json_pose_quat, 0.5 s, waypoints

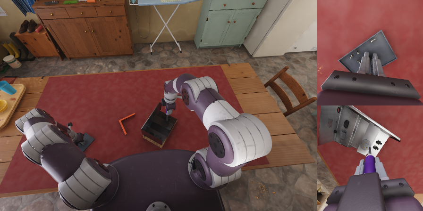R 435 -126 974, 0 0 -100, 100 4 0, 31. L 369 480 778, 7 0 -100, 10 -100 0, 12. Base. Camera 12 -7 1710, 53 -7 -84, -13 -99 0
{"right": {"position": [0.435, -0.126, 0.974], "rotation": [0.002, -0.694, -0.720, -0.002], "gripper": 0.031}, "left": {"position": [0.369, 0.480, 0.778], "rotation": [0.001, 0.998, 0.049, 0.034], "gripper": 0.012}, "base": [0.000, 0.000, 0.000]}

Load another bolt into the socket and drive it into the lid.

{"right": {"position": [0.435, -0.126, 0.975], "gripper": 0.021}, "left": {"position": [0.341, 0.478, 0.810], "rotation": [0.005, 0.998, 0.049, -0.033], "gripper": 0.009}}
